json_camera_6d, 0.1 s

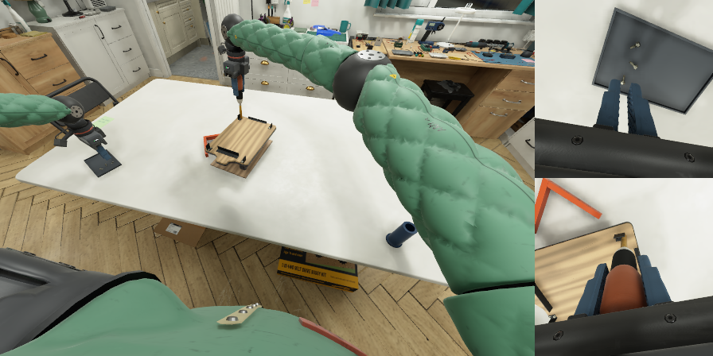R -121 -370 818, -4 65 76, 49 -65 58, 34. L -671 -92 801, -1 65 76, -85 -41 33, 11. Camera 603, 1 -65 -76
{"right": {"position": [-0.121, -0.370, 0.818], "rotation": [-0.872, -0.394, 0.291, 0.488, -0.654, 0.577], "gripper": 0.034}, "left": {"position": [-0.671, -0.092, 0.801], "rotation": [-0.527, 0.642, -0.557, -0.850, -0.407, 0.334], "gripper": 0.011}}

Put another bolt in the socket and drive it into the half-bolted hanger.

{"right": {"position": [-0.121, -0.371, 0.818], "rotation": [-0.872, -0.397, 0.287, 0.489, -0.661, 0.569], "gripper": 0.000}, "left": {"position": [-0.671, -0.092, 0.801], "rotation": [-0.527, 0.642, -0.557, -0.850, -0.407, 0.335], "gripper": 0.011}}
